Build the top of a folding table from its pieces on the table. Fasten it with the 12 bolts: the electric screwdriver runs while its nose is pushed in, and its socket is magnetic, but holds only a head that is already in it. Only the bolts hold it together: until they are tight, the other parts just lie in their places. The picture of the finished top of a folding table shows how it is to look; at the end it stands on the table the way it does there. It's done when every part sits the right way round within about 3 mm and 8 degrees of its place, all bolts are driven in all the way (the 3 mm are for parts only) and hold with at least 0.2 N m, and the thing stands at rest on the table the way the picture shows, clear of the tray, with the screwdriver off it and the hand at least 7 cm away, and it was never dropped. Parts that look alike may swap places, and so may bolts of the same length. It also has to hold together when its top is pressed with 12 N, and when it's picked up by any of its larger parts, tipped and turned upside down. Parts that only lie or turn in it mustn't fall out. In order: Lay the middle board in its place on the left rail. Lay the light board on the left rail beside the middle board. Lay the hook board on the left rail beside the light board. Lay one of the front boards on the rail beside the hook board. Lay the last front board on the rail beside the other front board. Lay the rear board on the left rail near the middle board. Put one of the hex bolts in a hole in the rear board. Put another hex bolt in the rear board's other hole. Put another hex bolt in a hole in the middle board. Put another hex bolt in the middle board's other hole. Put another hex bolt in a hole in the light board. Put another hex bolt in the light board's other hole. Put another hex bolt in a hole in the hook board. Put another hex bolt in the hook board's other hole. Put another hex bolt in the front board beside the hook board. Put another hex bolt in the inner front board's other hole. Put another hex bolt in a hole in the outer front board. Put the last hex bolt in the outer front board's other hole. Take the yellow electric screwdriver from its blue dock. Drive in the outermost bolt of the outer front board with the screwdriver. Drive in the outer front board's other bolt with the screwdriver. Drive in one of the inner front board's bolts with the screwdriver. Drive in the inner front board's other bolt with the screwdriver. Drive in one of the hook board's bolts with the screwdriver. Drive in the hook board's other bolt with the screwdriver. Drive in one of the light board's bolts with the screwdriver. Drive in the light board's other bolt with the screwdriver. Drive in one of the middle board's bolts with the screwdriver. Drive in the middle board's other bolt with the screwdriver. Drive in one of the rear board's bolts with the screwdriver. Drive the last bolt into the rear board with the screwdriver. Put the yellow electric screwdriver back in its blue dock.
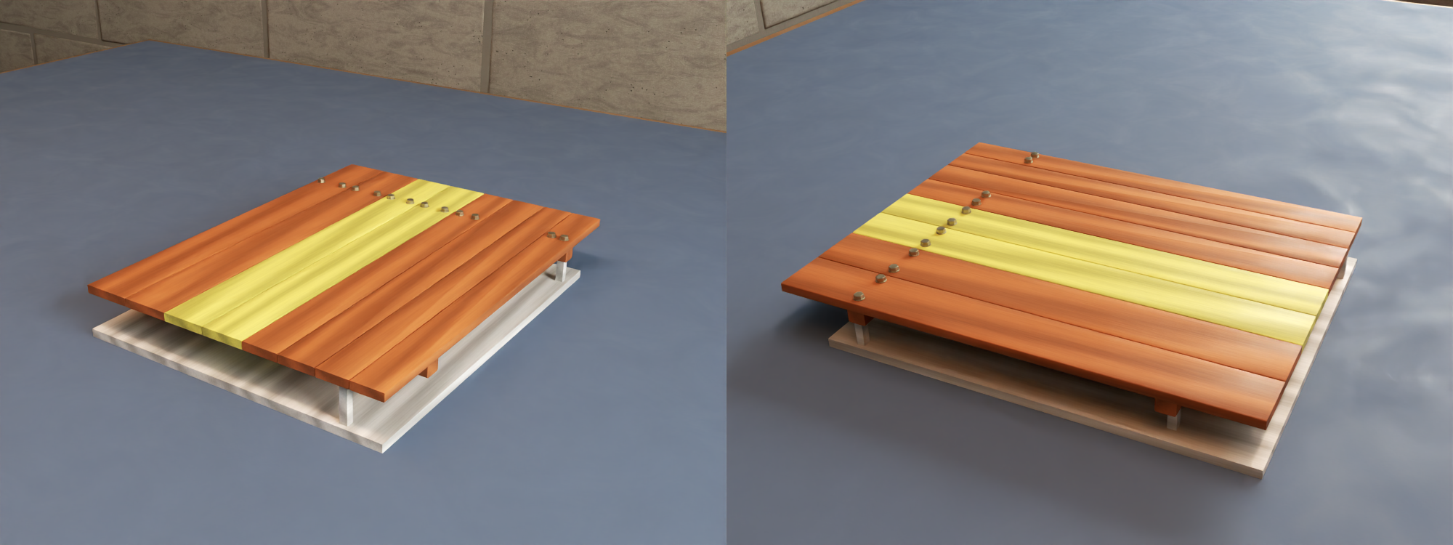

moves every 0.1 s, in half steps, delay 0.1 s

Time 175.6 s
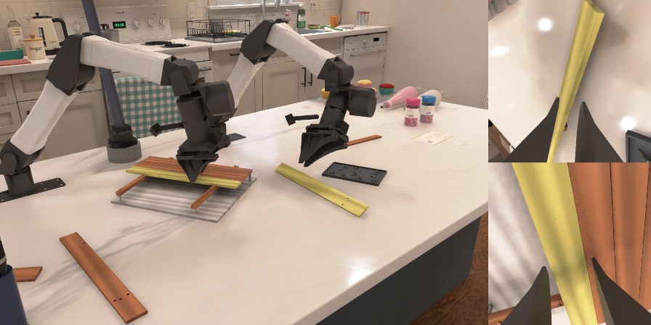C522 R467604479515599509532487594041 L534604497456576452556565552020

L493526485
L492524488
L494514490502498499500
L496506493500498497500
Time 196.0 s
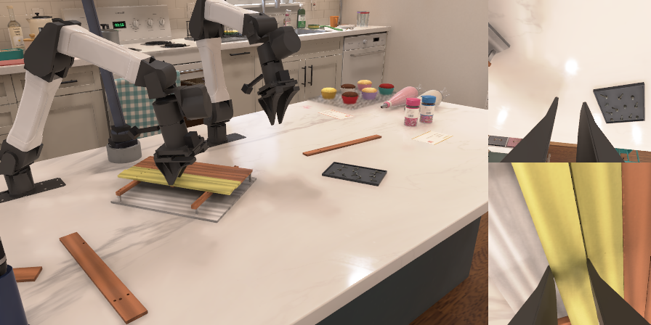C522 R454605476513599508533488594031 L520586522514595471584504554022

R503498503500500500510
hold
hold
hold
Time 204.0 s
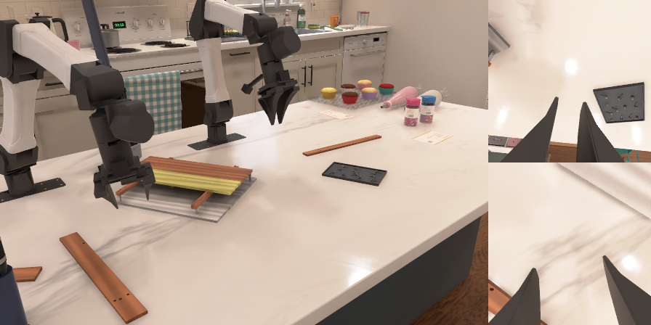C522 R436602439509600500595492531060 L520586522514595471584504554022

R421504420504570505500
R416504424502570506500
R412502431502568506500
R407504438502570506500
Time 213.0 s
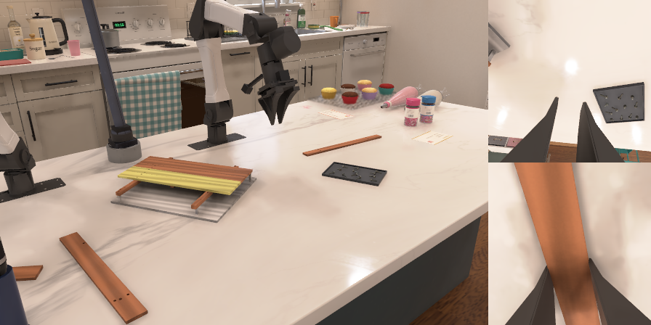C522 R368615402497600506513507401034 L520586522514595471584504554022

R493510498501500502500 L483512467491494511500
L473516447483488517500
R497502497498500501500 L464518431476484524500
R496492495 L455514414469480532500
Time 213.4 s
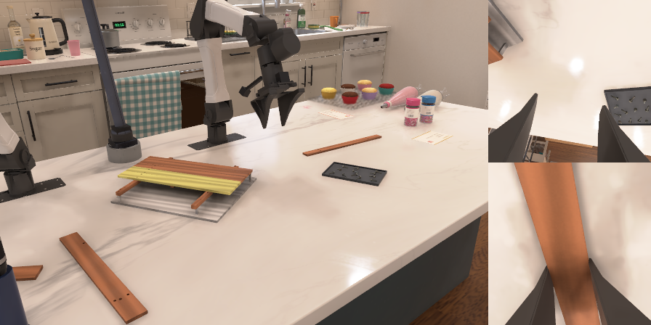C522 R368615402497600507514507401034 L517587516510593465581513557058

R499478496496500498500 L448506405469480537500
R509464495495500497500 L439500402468480543500
R524454488489498494500 L432494406469482547500
R542452475480498489500 L427488412472484550500
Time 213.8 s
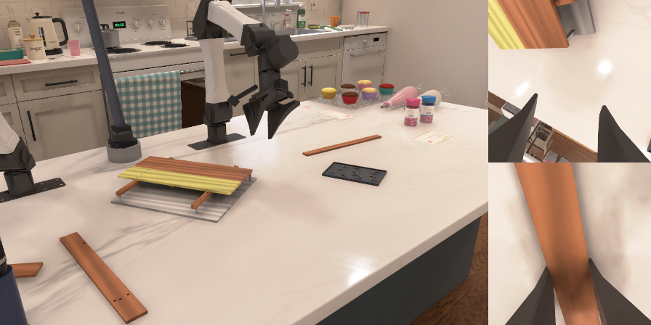C522 R369613402498600506514506401034 L507588498494584446566544561058

R565456465470494481500 L422482419476488555500
R587456460462490474500 L416476427480492559500
R596456462458488470500 L415472441485496563500
R602448468459486467500 L414468452489500564500
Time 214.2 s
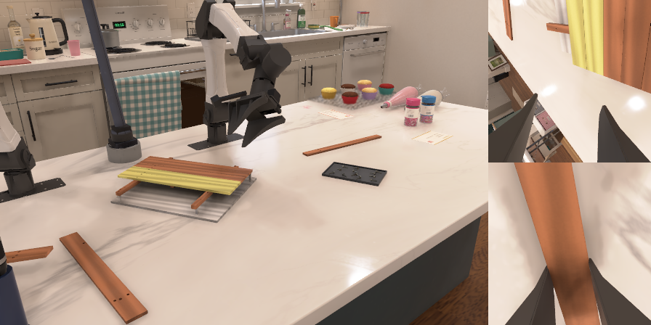C522 R380605396509599488517487402034 L492584482471567431539573556058

R603440475460486466500 L413466464495506565500
R608430484460482463500 L413466472501510565500
R605426497462480462500 L416466482505514564500
R602420508465478462500 L421466494510518560500
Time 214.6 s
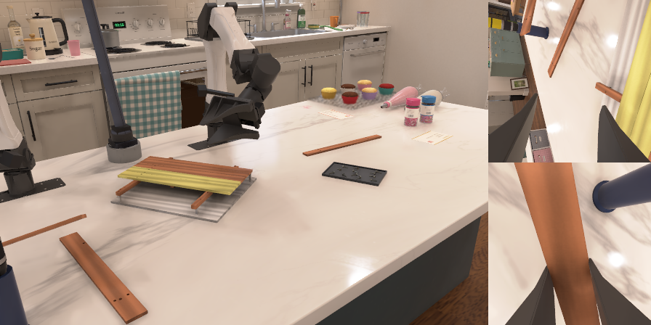C522 R399595391532588465520457412034 L475577474445545430504585552058

R598424519467476462500 L426472500512520553500
R597436527470474462500 L436482499514518541500
R595462540476472466500 L447494493509514526500
R595488555481468466500 L457500484505508515500
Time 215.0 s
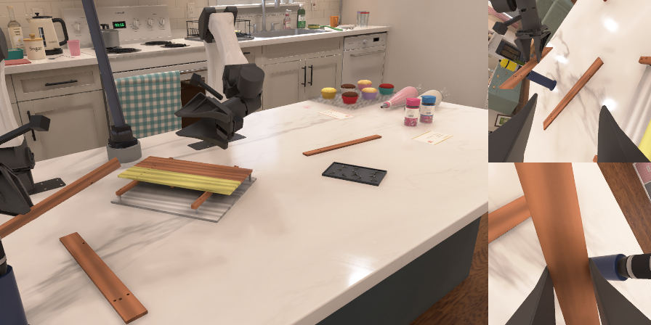C522 R418582393558568455520434427034 L461571474424526441481579559058

R591508569487466466500 L467506481502504506500
R582516580490464467500 L478508484
R570518590492464470500 L488506489
R555518601494462471500
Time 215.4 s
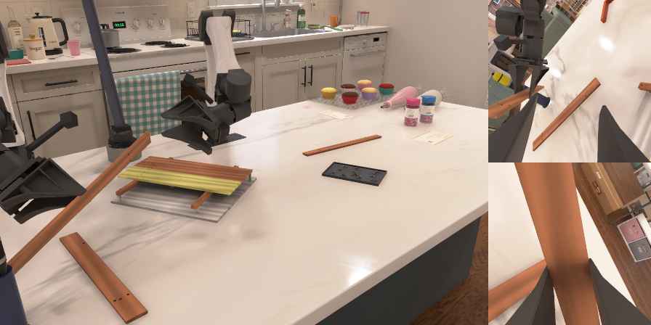C522 R436583406580548464519423439034 L454571471420522444478576562058

R543514608492462472500
R533512612493462474500
R523508612495464475500
R512506603496468480500
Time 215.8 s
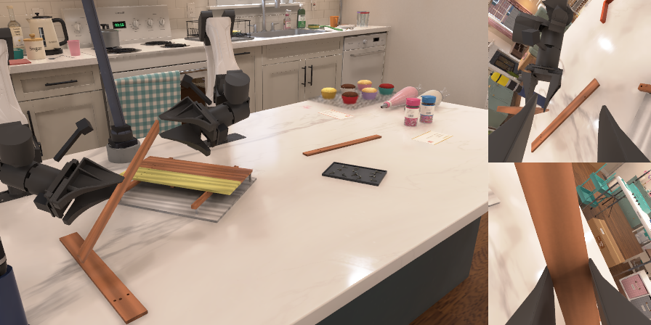C522 R445586426594531485519417447034 L454571471420522445478575562058

R504504584497474484500
R500502558497482490500
R499500535496488493500
R499500517499494496500
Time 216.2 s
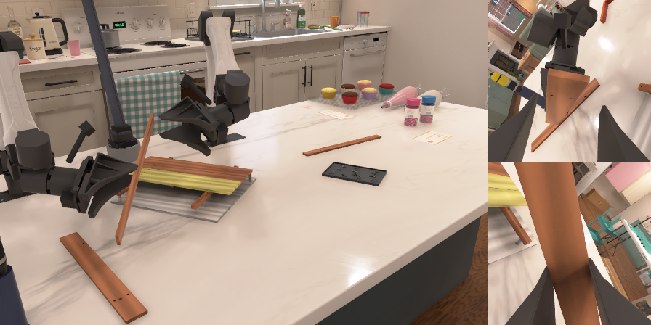C522 R446588444598520502518414453034 L454571471420522445478576562058

hold
hold
R501498504
hold
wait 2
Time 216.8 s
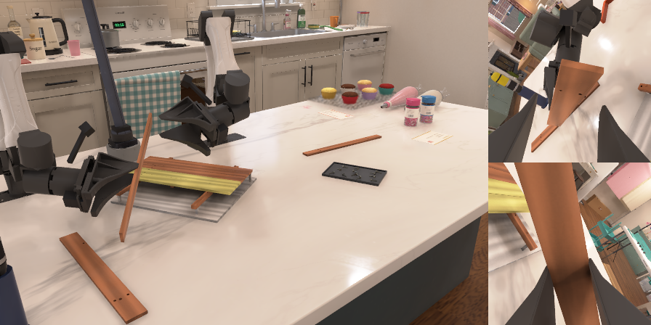C522 R446588445598519503518413453034 L454571471420522445478576562058

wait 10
L496502495
L490504495
L485506492
L480510489
L478514487500500497500
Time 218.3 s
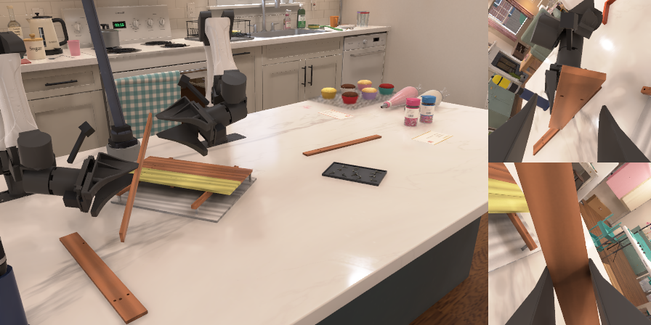C522 R446588445598519503518413453034 L451572469420522444478576561058

L480512489
L487506490499498498500
L492500491
hold
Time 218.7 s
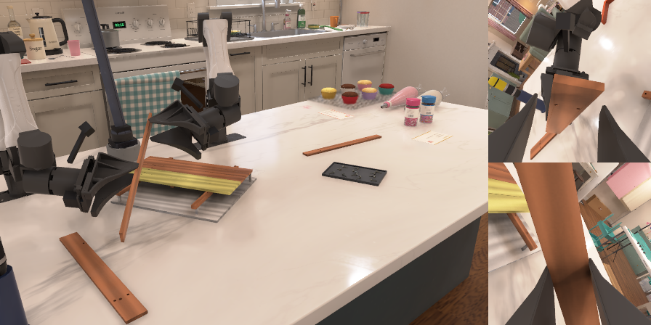C522 R446588445598519503518413453034 L448573468420522444479577560058

hold
L499504498
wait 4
L499504498500500500500
L499500498
L497498500499500498473
L499498498
hold
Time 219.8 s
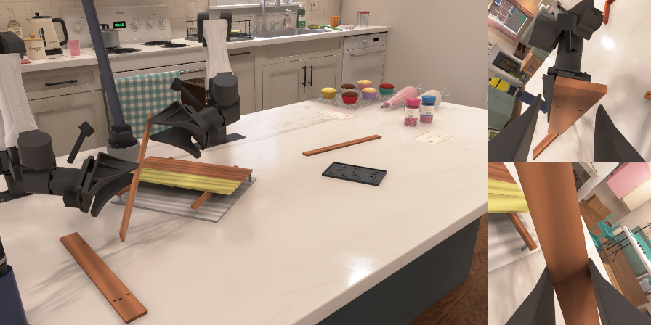C522 R446588445598519503518413453034 L448573468421522444479577560041

hold
hold
L499496498498500501495
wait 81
R501498504499498498517
hold
hold
